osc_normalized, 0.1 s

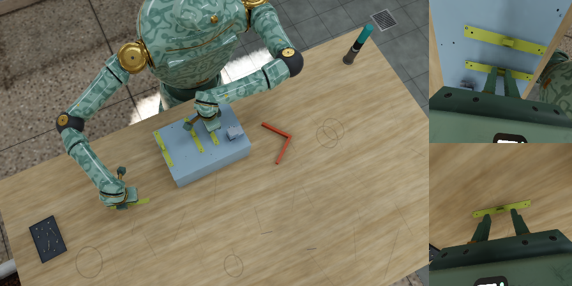R 524 -475 48, 0 0 -100, 26 97 0, 44. L 419 -88 155, 0 0 -100, -100 -1 0, 17. Base. Camera 862 -271 1384, -29 13 -95, 43 90 0

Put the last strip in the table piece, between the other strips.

[0.000, 0.000, 0.000, 0.000, 0.000, 0.000, 0.20, 0.004, 0.002, 0.006, 0.000, 0.000, 0.000, 1.00, 0.000, 0.000, 0.000]
